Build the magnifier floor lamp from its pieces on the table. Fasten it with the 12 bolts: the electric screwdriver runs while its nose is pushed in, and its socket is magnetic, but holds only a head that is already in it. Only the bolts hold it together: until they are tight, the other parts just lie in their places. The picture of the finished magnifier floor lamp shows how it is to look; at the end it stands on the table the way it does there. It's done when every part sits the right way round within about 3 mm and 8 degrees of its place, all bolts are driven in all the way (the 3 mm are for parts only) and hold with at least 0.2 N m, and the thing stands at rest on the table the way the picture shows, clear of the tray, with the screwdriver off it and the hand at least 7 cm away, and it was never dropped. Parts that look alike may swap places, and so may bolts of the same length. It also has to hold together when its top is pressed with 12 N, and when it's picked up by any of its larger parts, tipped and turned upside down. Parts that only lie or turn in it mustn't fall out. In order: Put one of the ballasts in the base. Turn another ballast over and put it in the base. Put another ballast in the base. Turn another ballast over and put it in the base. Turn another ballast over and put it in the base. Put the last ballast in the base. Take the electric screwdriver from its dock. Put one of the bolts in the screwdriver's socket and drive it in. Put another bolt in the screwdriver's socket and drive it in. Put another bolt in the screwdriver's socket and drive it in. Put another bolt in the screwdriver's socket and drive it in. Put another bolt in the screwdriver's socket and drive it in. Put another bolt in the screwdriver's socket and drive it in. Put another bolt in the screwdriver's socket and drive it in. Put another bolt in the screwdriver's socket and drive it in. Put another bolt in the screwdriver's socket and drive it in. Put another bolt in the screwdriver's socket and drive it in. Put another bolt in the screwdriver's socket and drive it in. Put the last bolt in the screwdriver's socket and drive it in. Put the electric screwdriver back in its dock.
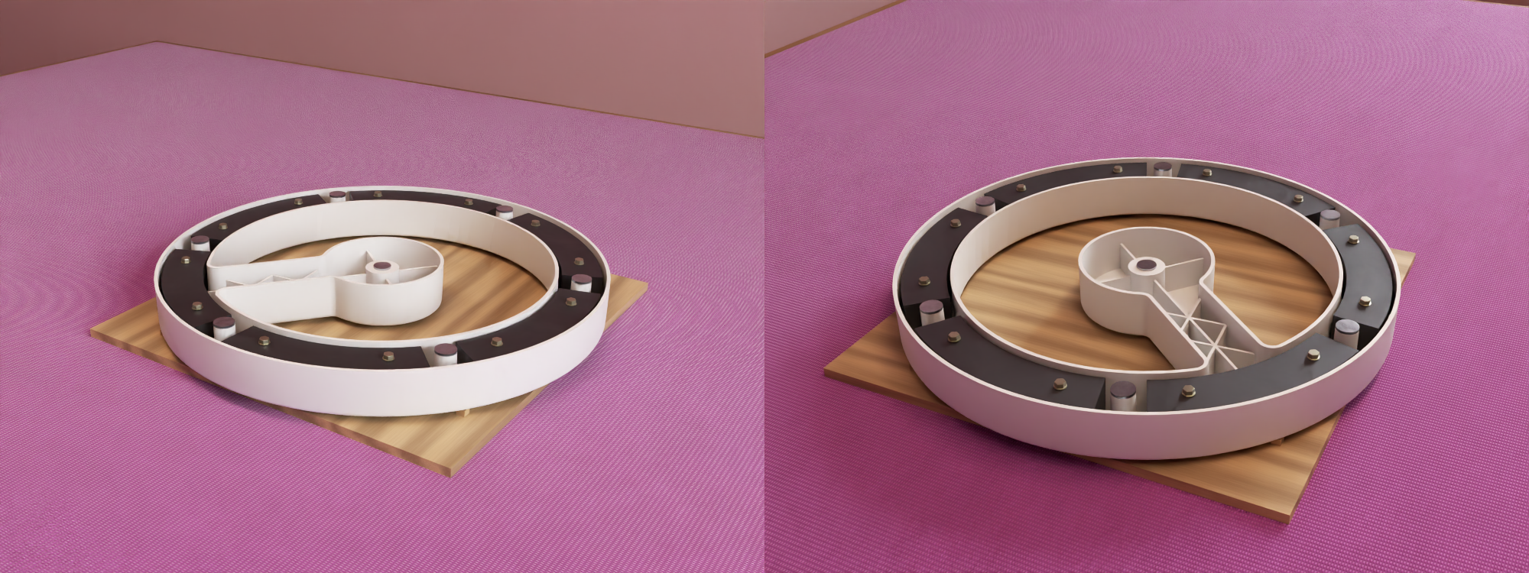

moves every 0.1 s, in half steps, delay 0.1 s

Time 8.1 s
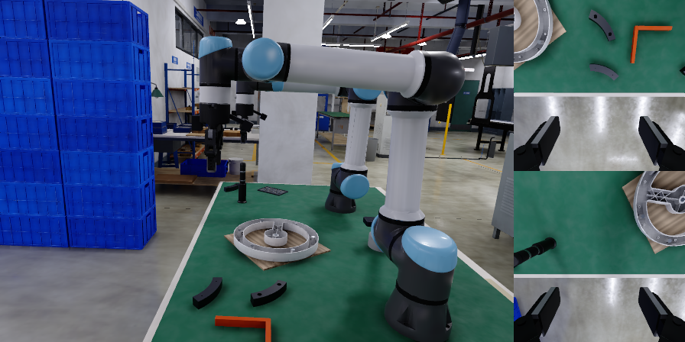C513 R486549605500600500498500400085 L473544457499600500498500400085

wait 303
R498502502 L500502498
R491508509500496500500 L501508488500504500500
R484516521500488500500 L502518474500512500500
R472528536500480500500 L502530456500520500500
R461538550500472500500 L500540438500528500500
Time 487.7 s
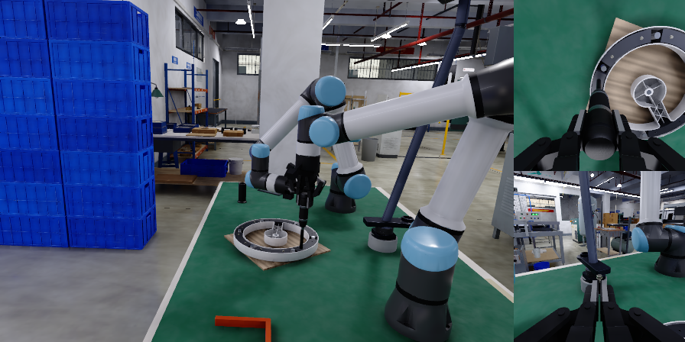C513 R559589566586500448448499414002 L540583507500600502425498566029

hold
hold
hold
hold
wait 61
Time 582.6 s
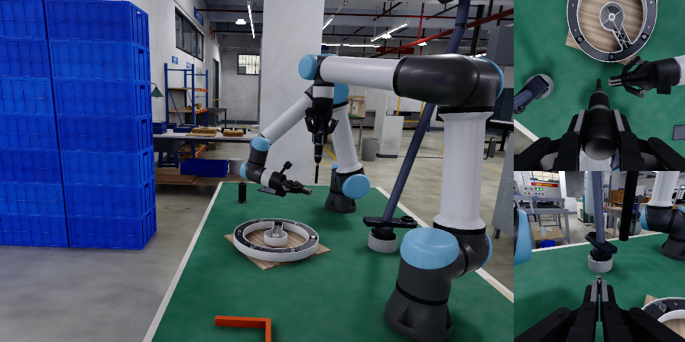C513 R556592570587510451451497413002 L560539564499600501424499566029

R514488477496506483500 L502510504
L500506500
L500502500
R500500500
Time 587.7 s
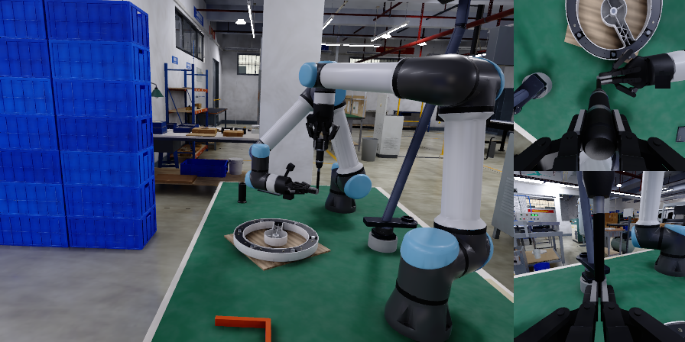C513 R559589565586500448448500414002 L561545564500600501424499565029

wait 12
R500500500500500500514
R500500500500500500503
hold
R493502505 L500498500
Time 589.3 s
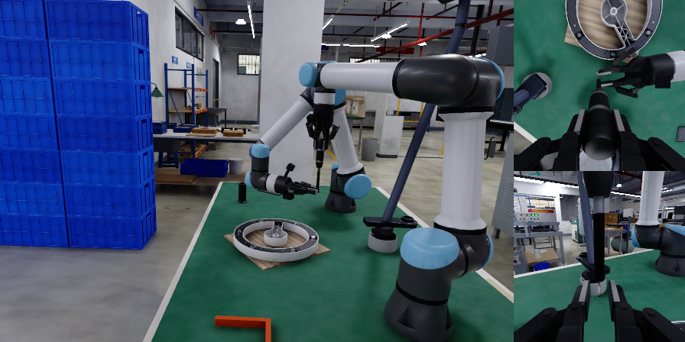C513 R559589565586500448448500414011 L561545564500600501424499565029

R487502515500498504500 L502498498
R483506533499494510500 L501504492
R479508552498488518500 L497512486
R479512576496482526500 L482532480
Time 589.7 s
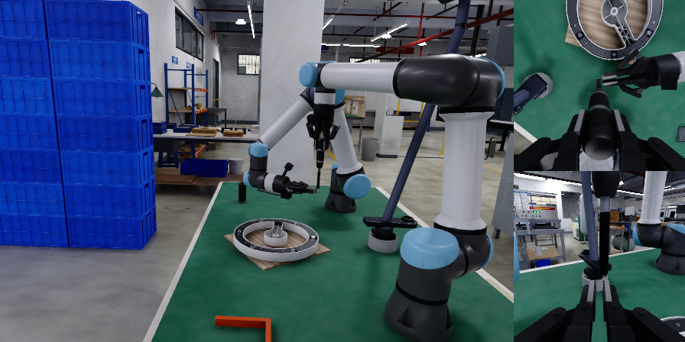C513 R556590570587504451451497413008 L561546563500600501424499566029

R481516593495478534500 L468550477
R486520601494476538500 L456570474
R492522604496474538500 L452580475
R494524604496474538500 L458580480
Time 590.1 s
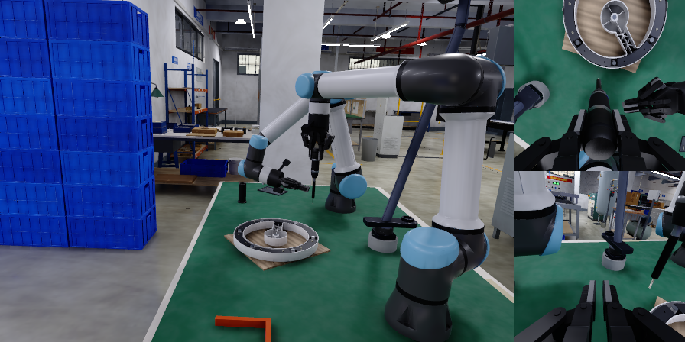C513 R552594591590524463467483407008 L553559558500600501424500566029

R490524604496472540500 L467572485
R486526607496472540500 L481556490
R484526607496472540500 L490536495
R484528607496472540500 L496518500
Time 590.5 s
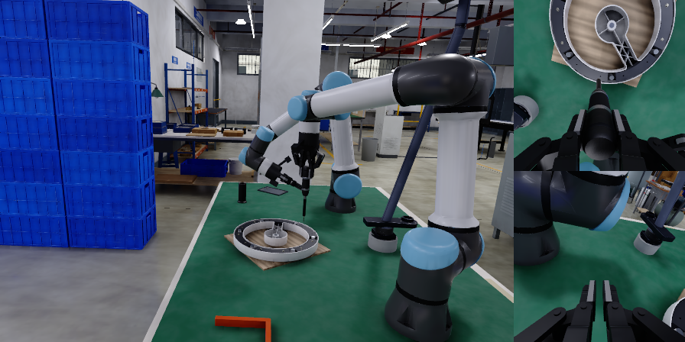C513 R550600614585548478490473404008 L547573555500600501424500566029

R482530603496474540500
R484528607496474540500
R486522607496472540500
R487520609498472540500
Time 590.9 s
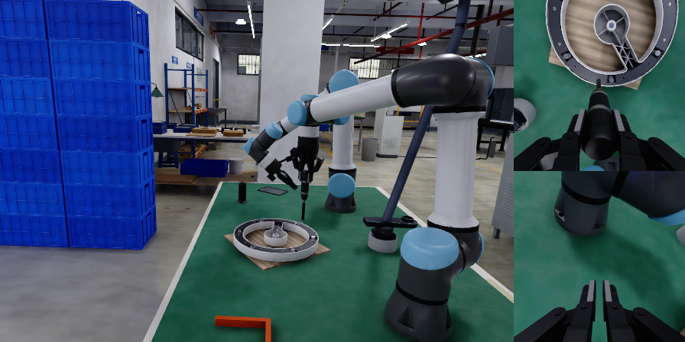C513 R546606636571570489515470406008 L547574555500600501424499566029

R485522609498474540500
R484524607498474540500
R482526607498472540500
R486524607498472540500
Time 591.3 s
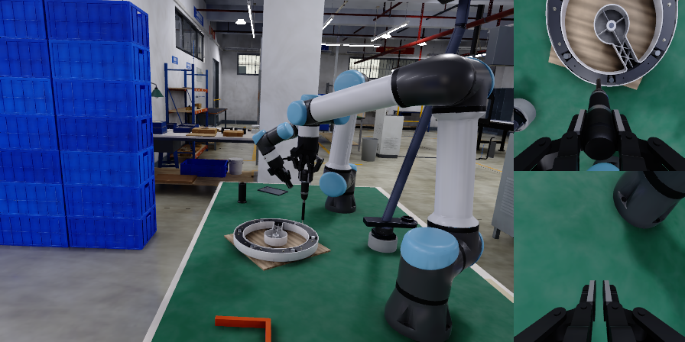C513 R543611660549587497540475412008 L547574555500600501424499565029

R490518606498474540500
R488520607496474540500
R482524605496474540500
R483528589498476538500
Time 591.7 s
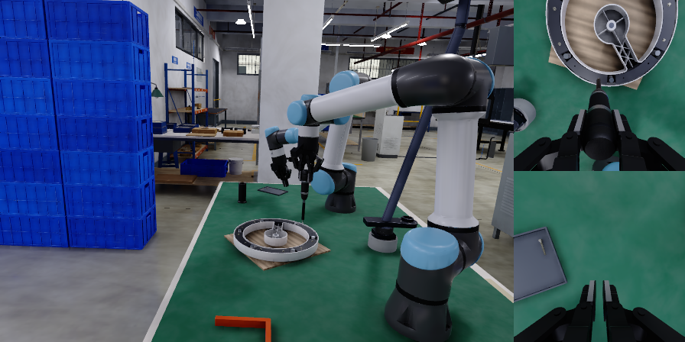C513 R540615683523597500561485422008 L547574555500600501424499565029

R487530569499480534500
R492530543500486524500
R494528524500490516500
R497518510
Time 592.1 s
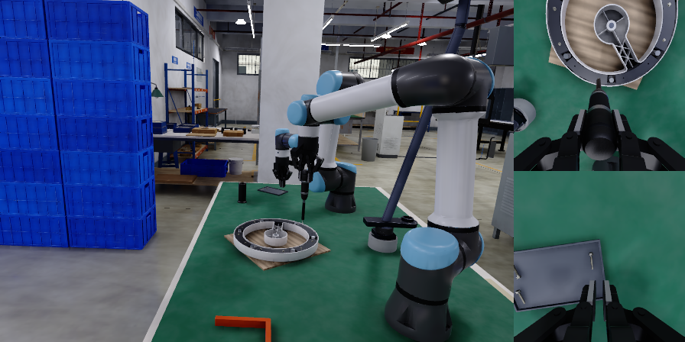C513 R538621696503600499572498431008 L547574555500600501424499565029

R500510502502498504500
hold
hold
hold
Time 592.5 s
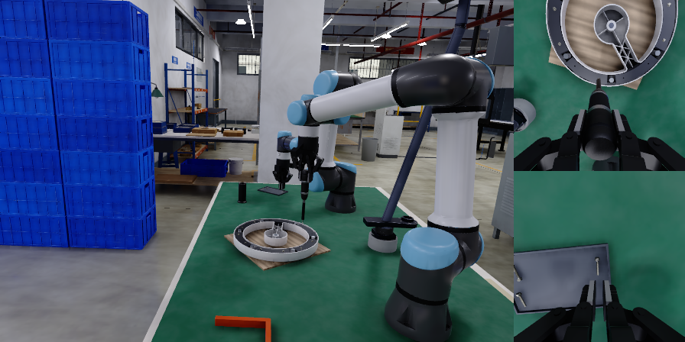C513 R538623697500600500573500432008 L547574555500600501424499566029

hold
hold
hold
hold
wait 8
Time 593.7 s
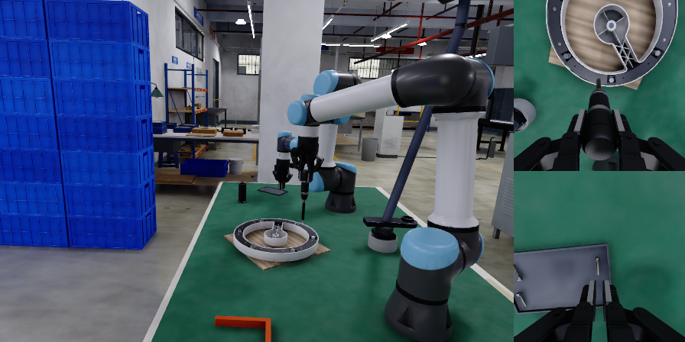C513 R538623697500600500573500432008 L547574555500600501424499565029

hold
hold
hold
hold
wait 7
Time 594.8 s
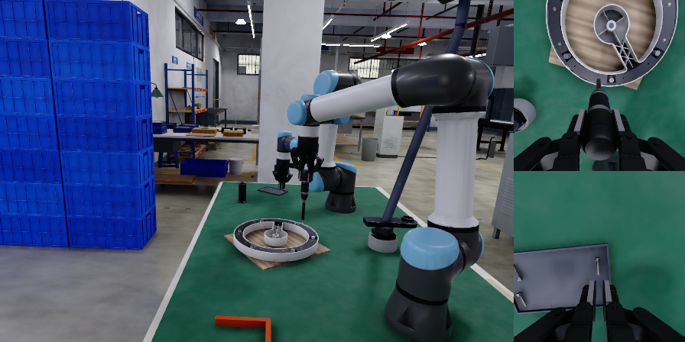C513 R538623697500600500573500432008 L547574555500600501424499565029

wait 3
R500500502
R500502504500498500500 L500500502
R502502504 L500502504
R501504506500496500500 L500504504
R503506508500494500500 L500504504
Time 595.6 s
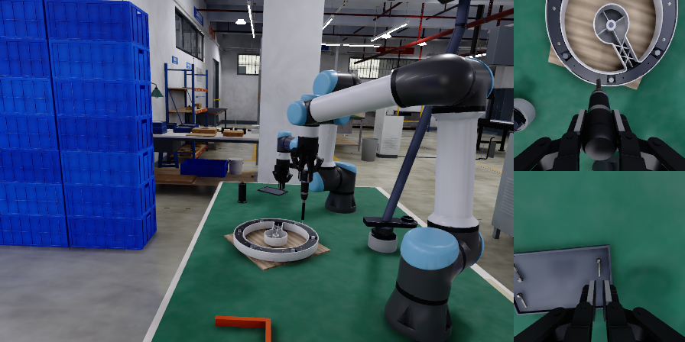C513 R538624697500600500574500433008 L547575556500600501424499565029

R503506510 L500506502
R503506510 L500506502
R503506510 L500506500
R503506508 L500504500
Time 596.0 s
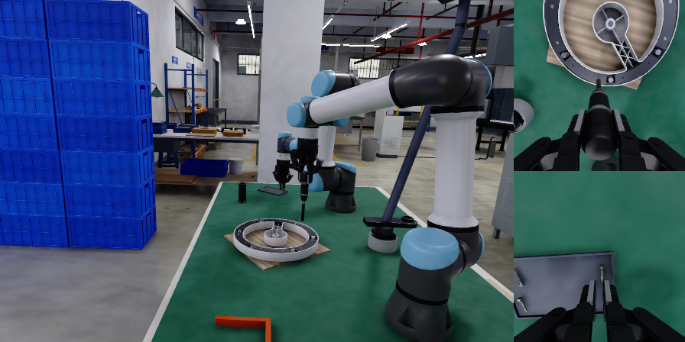C513 R539625699500600500576500435008 L547576556500600501424500565029

R503504508 L500504500
R503506508
R503506508
R501506506
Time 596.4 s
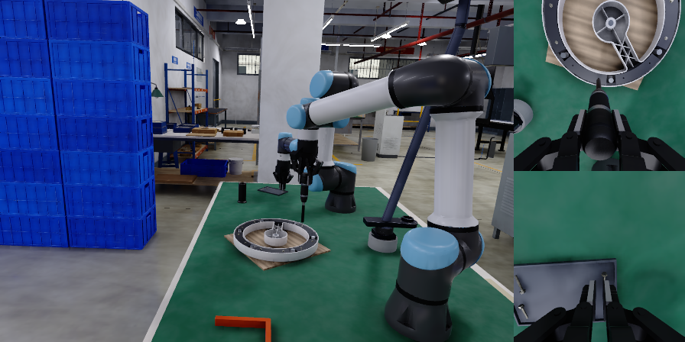C513 R539626701500600500576500435008 L547577556500600501424500565029

R500506504
R500506502
hold
R498502502
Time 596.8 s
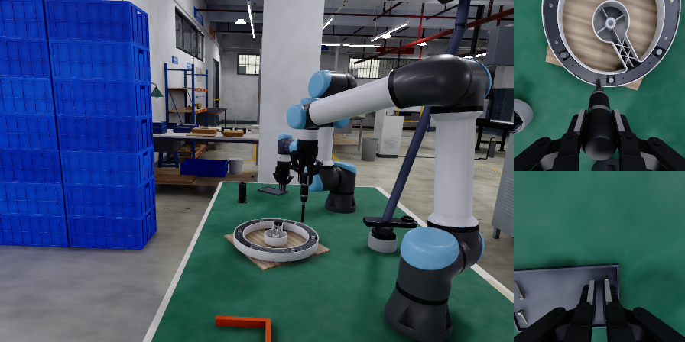C513 R539627702500600500576500435008 L547577556500600501424499565029

R494502503
R491502505
R493502505
R496502504
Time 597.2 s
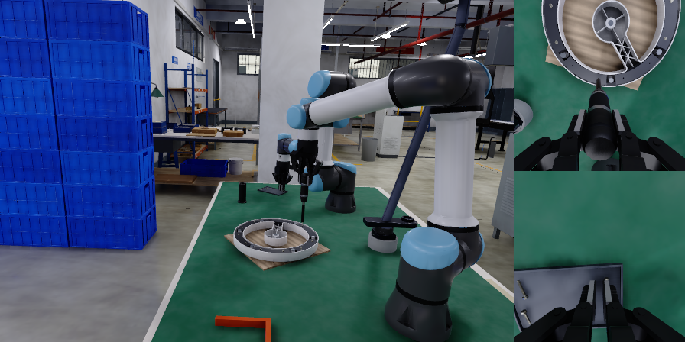C513 R538627703500600500576500435008 L547577556500600501424499565029

R496498502
R496496500
R498494498
R499492494
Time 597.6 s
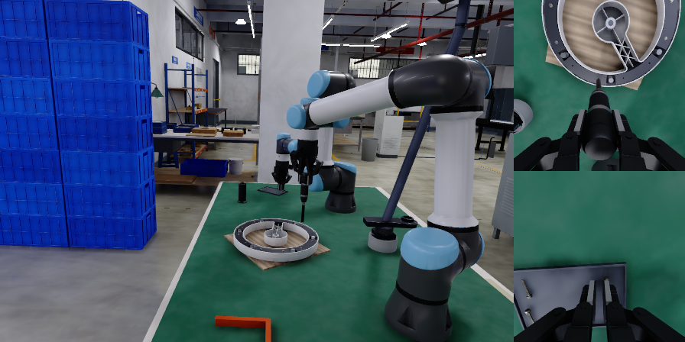C513 R537627703500600500576500435008 L547577556500600501424499565029

R497492492
R497494490
R499494490
R499494492
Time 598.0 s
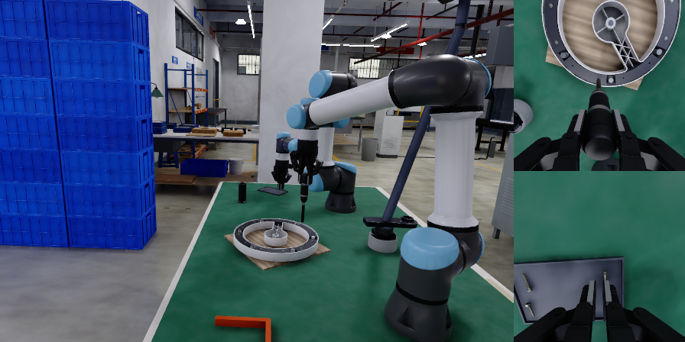C513 R537625701500600500576500435008 L547577556500600501424499565029

R497494492
R497494490
R497494490
R499496492
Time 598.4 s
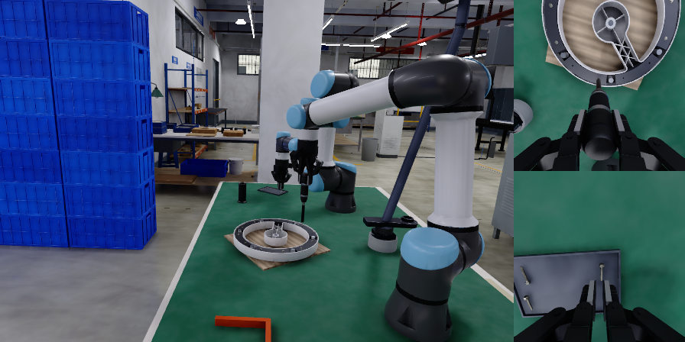C513 R536624699500600500576500435008 L547577556500600501424499565029

R498498496
R500498498
hold
hold
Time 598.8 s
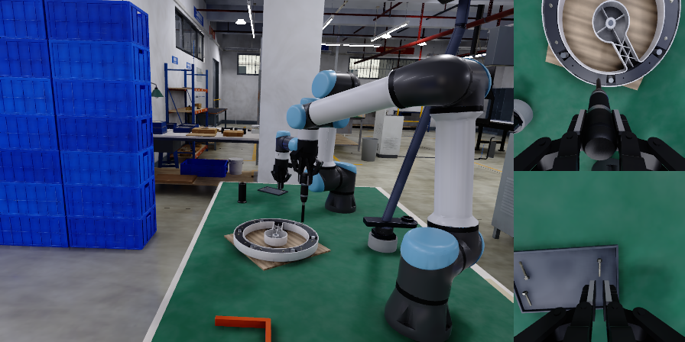C513 R536623698500600500576500435008 L547577556500600501424499565029

hold
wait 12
R500502500 L500502500
R502504502 L500504500
R504506504498502500500 L500506500
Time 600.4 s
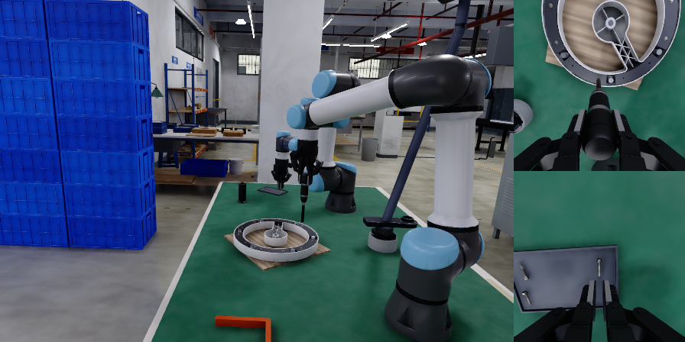C513 R536624698500600500576500435008 L547578556500600501424500565029

R503508506 L500508500
R503508506 L500508500
R505508507 L500508500
R505508507 L502506502
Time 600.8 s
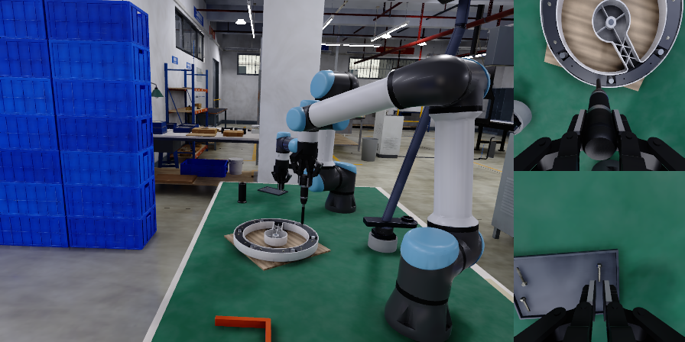C513 R537625700500600499575500434008 L547580556500600501424499565029

R504510504
R502510502 L502502504
R502510500 L502500504
R502510500
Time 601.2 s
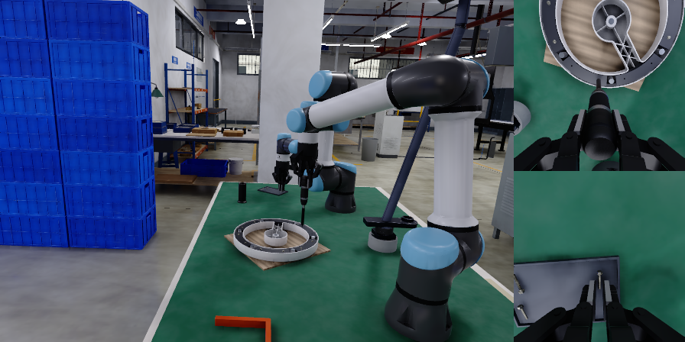C513 R538627701500600499575500434008 L547580557500600500424500565029

R500508500 L500500500
R500504500 L498502498
R500502500 L498506496
L498508496
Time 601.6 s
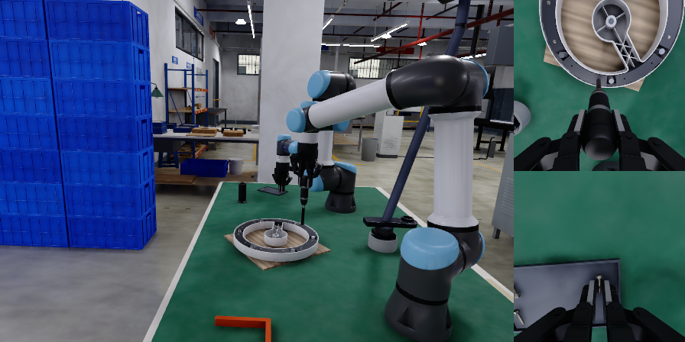C513 R538629701500600499575500434008 L547580557500600500424500566029

L498508498
L500508500
L500508500
hold
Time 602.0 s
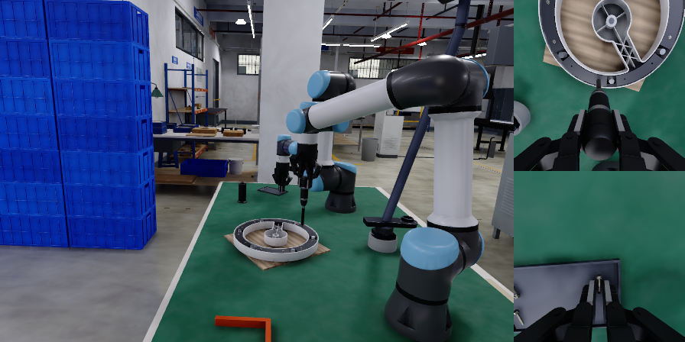C513 R538629701500600499575500434008 L547581556500600501424500565029

hold
hold
L500508500
hold
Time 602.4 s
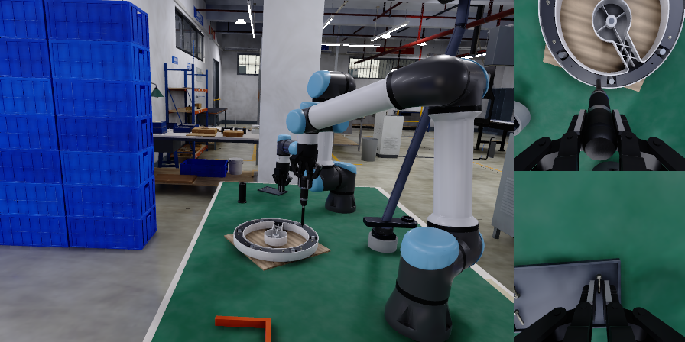C513 R538629701500600499575500434008 L547581556500600501424500565029

hold
L498508498
hold
hold
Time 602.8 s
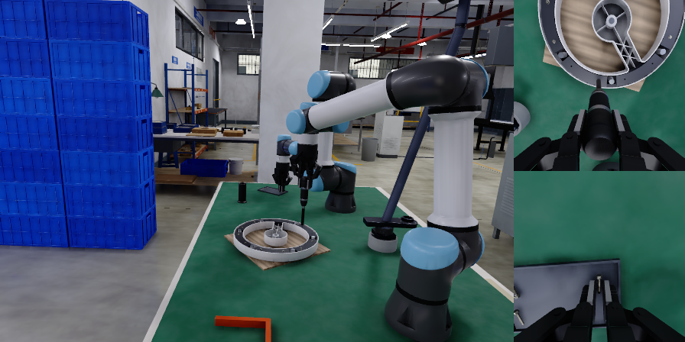C513 R538629701500600499575500434008 L547581556500600501424500566029

L500506500
hold
hold
hold
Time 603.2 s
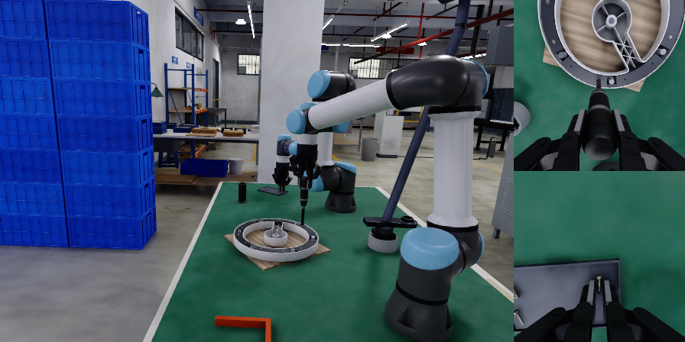C513 R538629701500600499575500434008 L547581556500600501424500565029

hold
hold
hold
hold
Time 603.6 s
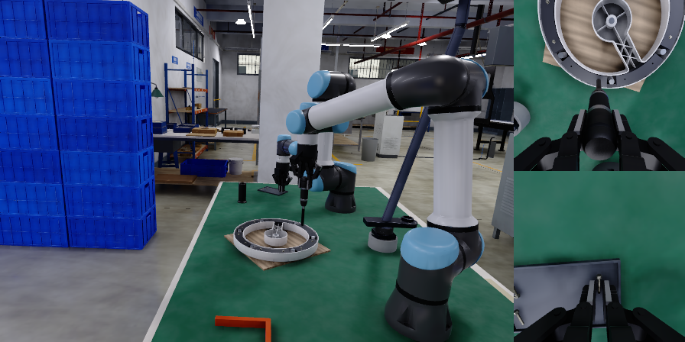C513 R538629701500600499575500434008 L547582556500600501424500565029

hold
hold
hold
R500500500500500500492
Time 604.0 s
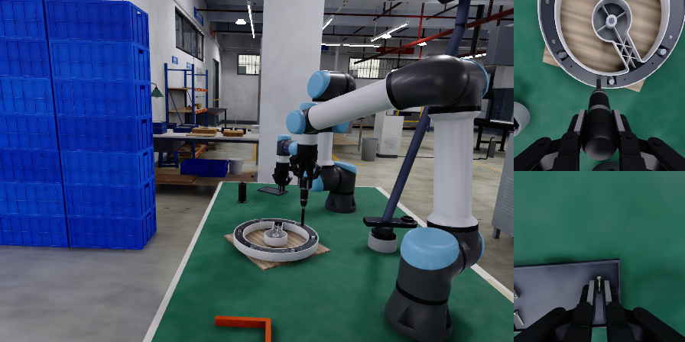C513 R538629701500600499575500434008 L547582556500600501424500565029

hold
hold
hold
hold
R500494500
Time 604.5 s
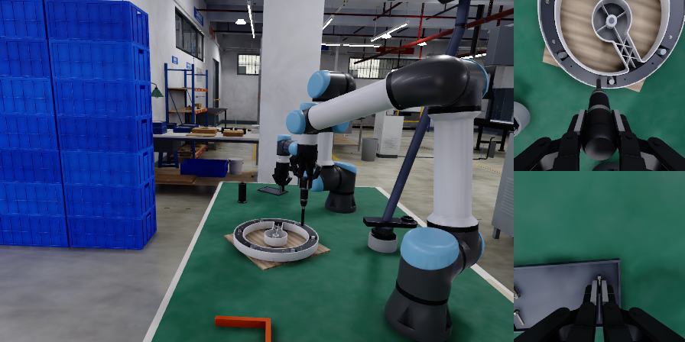C513 R538629701500600499575500434002 L547582556500600501424500566029

R500484500
R498468496501504494500 L500506500
R497456490501508486500
R488450477504514478500
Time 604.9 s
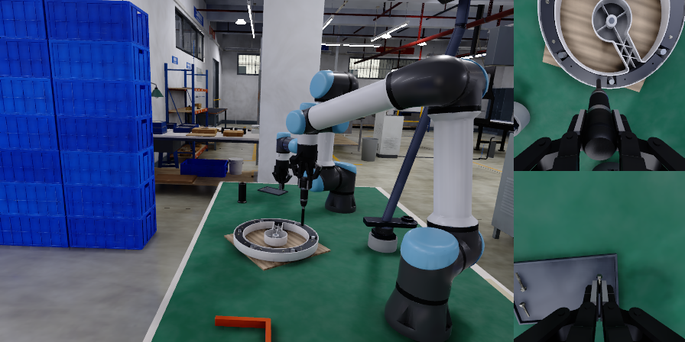C513 R538623700504600500573497432002 L547582556500600501424500565029

R480456458502518474500 L500508498
R472466437503520468500
R465474422503520466500
R460478414505520466500
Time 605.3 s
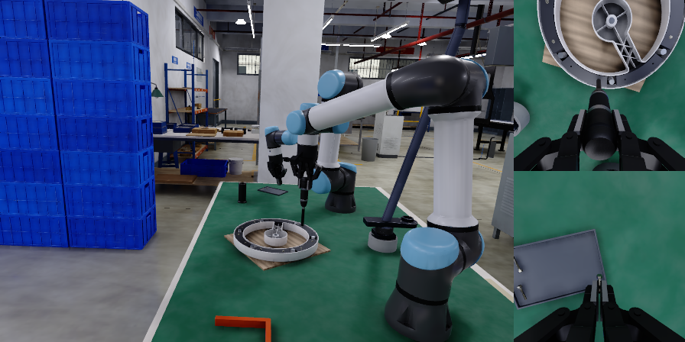C513 R532615687525597502561485422002 L547582556500600501424500565029

R460482414503520468500 L498508500
R458482412503522466500
R458482412501522466500
R458482412503522466500 L500508498
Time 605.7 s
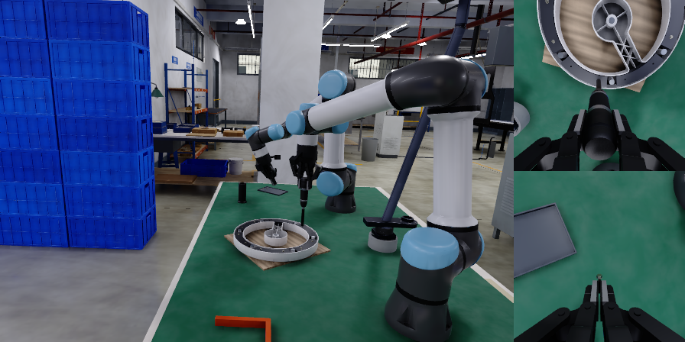C513 R523610668548588500544476413002 L547582556500600501424500565029

R458482412503522466500
R460482412501522466500
R460482412501524466500
R458482412503524466500 L500508500
